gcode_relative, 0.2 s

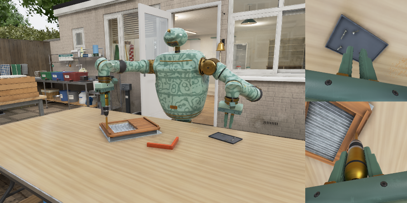R 661 -148 951, 0 -1 -100, 98 18 0, 30. L 364 440 843, -5 -10 -99, 9 -99 9, 13. Base. Camera 1456 730 1182, -80 -56 -19, -57 82 -2

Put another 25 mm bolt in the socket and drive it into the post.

T1 G91 G1 X0.0 Y0.0 Z0.0 A0.0 B0.0 C0.0 S17.6
T2 G91 G1 X-0.8 Y15.2 Z-7.1 A2.7 B-2.1 C-10.1 S16.3
